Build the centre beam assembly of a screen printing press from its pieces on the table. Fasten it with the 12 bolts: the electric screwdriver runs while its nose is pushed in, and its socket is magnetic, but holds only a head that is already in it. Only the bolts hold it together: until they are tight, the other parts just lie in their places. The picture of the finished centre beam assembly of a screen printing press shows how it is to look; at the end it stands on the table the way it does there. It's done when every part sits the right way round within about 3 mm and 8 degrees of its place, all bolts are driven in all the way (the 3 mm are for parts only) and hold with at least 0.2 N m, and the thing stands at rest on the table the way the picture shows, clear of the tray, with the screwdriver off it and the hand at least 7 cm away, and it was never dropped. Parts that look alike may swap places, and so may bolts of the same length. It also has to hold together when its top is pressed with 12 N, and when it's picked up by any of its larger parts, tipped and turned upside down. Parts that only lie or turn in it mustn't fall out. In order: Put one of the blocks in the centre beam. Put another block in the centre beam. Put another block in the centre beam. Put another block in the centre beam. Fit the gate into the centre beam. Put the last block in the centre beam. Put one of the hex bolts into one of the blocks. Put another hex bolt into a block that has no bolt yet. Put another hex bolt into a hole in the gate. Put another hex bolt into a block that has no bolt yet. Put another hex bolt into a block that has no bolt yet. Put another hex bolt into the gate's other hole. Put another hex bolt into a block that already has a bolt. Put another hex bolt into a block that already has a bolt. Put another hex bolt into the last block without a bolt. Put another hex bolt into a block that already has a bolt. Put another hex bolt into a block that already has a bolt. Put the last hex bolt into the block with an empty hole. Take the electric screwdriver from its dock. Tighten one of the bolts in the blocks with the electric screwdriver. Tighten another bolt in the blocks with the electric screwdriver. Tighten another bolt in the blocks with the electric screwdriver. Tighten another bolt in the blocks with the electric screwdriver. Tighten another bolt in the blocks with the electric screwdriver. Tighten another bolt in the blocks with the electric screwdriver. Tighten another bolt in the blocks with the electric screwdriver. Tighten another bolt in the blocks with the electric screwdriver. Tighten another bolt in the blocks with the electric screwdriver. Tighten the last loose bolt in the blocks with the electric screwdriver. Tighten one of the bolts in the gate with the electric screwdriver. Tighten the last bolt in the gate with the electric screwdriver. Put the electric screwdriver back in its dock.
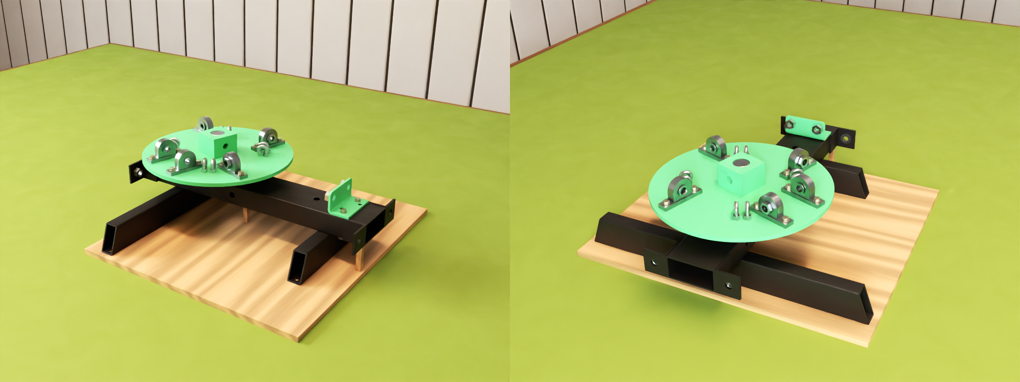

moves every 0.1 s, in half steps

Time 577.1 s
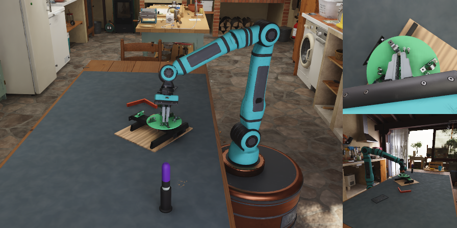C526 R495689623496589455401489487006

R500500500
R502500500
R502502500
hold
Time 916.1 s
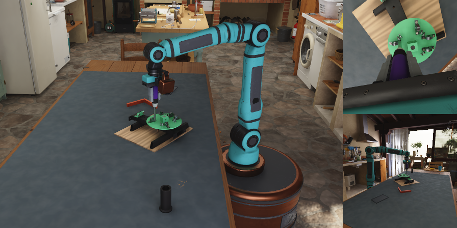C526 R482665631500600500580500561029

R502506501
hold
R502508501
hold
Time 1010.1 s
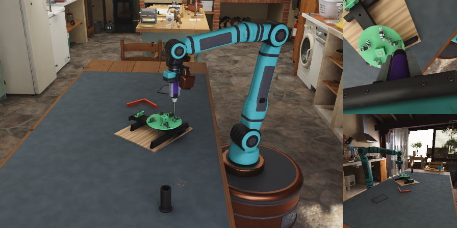C526 R506664647499600500580501561029

R502468501
R498454499
R490448493
R476462482
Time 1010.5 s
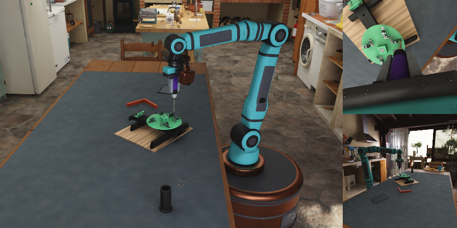C526 R505658646499600500580501561029

R461484473
R462510474
R472524481
R487522490
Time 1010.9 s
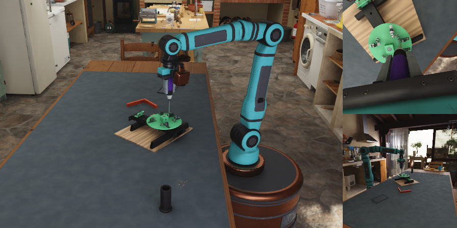C526 R499659643500600500580500561029

R497514498
R500506500
R502502501
hold
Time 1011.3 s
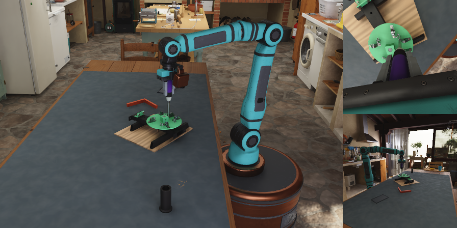C526 R499661642499600500580500561029

hold
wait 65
R504502501
R504508501
R504508501
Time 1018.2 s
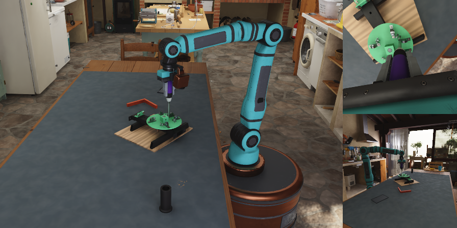C526 R499662642500600500580500561029

R503504500
R503500500
R502502501
R502504501
R502506501
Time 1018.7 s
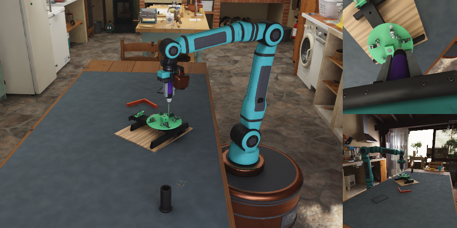C526 R499663642499600500580501561029

hold
hold
R502506501
hold
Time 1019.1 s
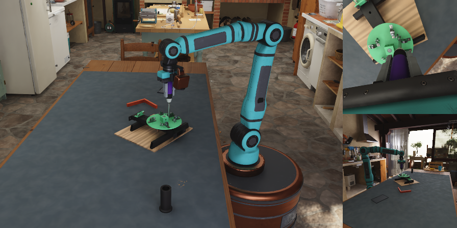C526 R499663642499600500580501561029

hold
hold
R502506501
hold
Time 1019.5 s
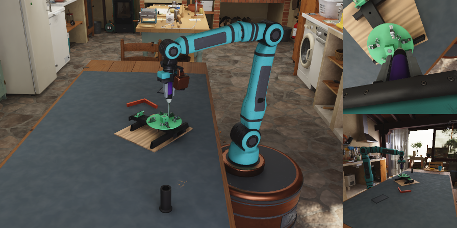C526 R499663642499600500580501561029

hold
R502506501
hold
hold
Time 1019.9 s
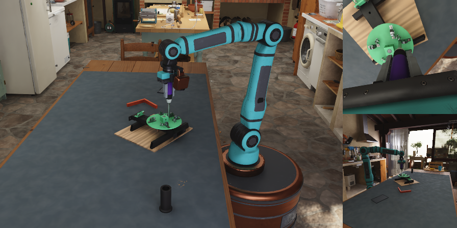C526 R499664642499600500580500561029

hold
R502506501
hold
hold
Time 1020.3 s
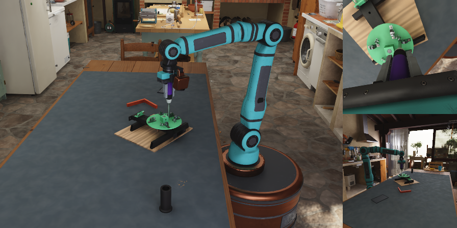C526 R499664642500600500580500561029

R502506501
hold
hold
R503506500
